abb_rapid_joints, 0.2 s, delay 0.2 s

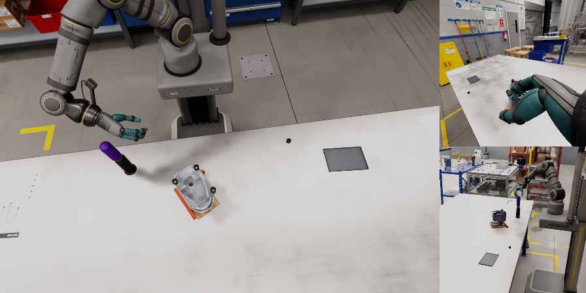R joints 50 32 7 97 48 87 -70, 391 -121 264, -34 70 -63, 90 43 -1, 32, tips 12 17 105, 20 61 105, 5 62 105. Torso joints 581. Base. Camera 801 108 870, -46 0 -89, 9 100 -4
MoveAbsJ [50.4,32.4,6.5,97.1,47.9,87.0,-70.2], vmax, fine, tool0;
g_MoveTo 31.9;
Set_thumb [12.3,16.9,104.6];
Set_index [19.8,61.2,105.5];
Set_middle [5.5,61.7,105.1];
Set_torso [580.6];
Set_base [0.0,0.0,0.0];

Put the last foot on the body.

MoveAbsJ [39.7,19.3,14.0,111.6,46.4,75.7,-74.8], vmax, fine, tool0;
g_MoveTo 32.3;
Set_thumb [12.6,16.3,104.6];
Set_index [19.8,61.4,105.5];
Set_middle [5.5,61.5,105.1];
